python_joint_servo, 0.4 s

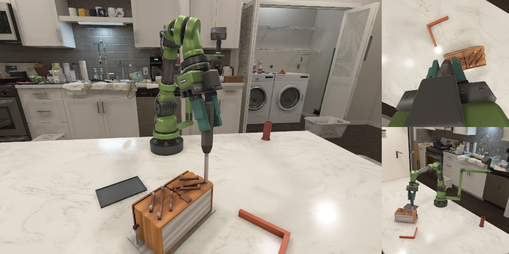R joints 15 14 -25 87 -2 75 -57, 409 -243 280, 35 -4 -94, -14 -99 -1, 33. Camera 634 -599 417, -59 74 -33, 78 62 0
arm.servo_j([0.264, 0.248, -0.430, 1.518, -0.040, 1.306, -0.997])
arm.gripper.move(0.033)

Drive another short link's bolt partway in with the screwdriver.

arm.servo_j([0.241, 0.249, -0.431, 1.514, -0.074, 1.303, -0.967])
arm.gripper.move(0.023)
